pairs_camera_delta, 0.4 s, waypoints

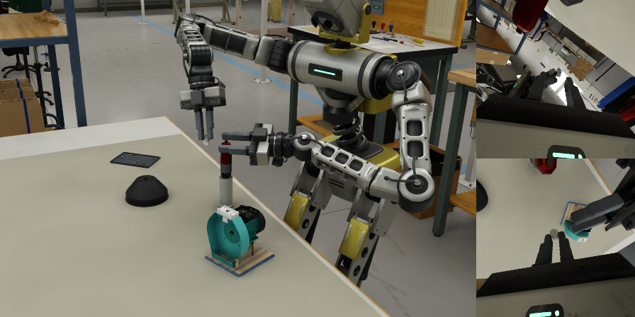R -85 -61 1400, 8 100 -1, 94 -8 -32, 14. L -34 -42 1399, -98 -5 20, -18 71 -68, 37. Base. Camera 724, 1 -93 -38

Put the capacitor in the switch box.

R: position x=+4 y=+6 z=-5 rotation rx=-1.3 ry=-3.0 rz=-0.3 grip=-5 | L: position x=+9 y=+4 z=-8 | base forward=+0 left=+0 turn_left=+0.0
